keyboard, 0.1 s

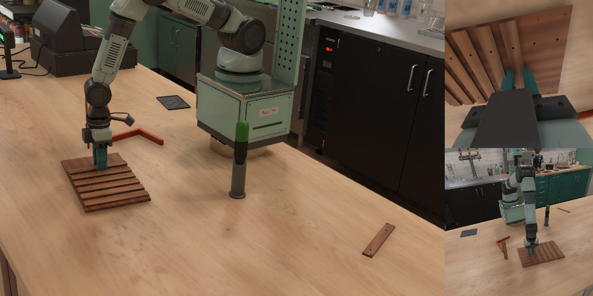R -319 708 1405, 0 100 0, -46 0 89, 23. Camera 736, 2 41 91, 100 -6 0

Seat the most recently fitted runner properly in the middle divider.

> r1 x13
